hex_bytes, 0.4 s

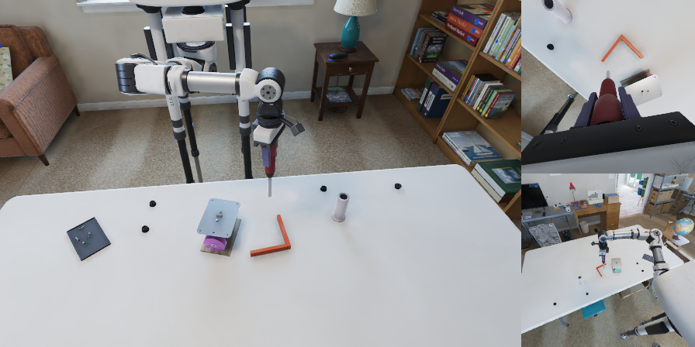R 21 560 660, 1 100 0, -41 0 -91, 37. Base. Camera 851, -1 69 73, 100 1 0

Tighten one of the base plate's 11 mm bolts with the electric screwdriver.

7B382E7FD800800800FF0800800800
